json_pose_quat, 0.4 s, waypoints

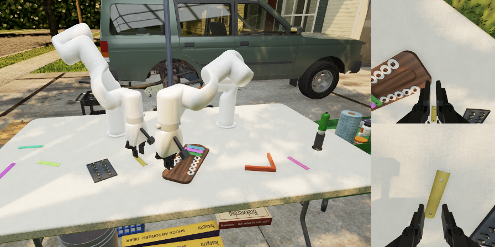R 365 -204 809, 0 0 -100, 68 -74 0, 30. L 575 -81 870, -4 -2 -100, 50 -87 0, 9. Camera 1308 -144 1360, -90 16 -41, 17 99 0
{"right": {"position": [0.365, -0.204, 0.809], "rotation": [0.001, -0.932, -0.364, -0.002], "gripper": 0.030}, "left": {"position": [0.575, -0.081, 0.870], "rotation": [0.004, 0.966, 0.257, -0.020], "gripper": 0.009}}

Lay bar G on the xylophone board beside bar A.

{"right": {"position": [0.358, -0.207, 0.811], "rotation": [0.000, -0.829, -0.560, -0.003]}, "left": {"position": [0.559, -0.092, 0.867], "gripper": 0.030}}
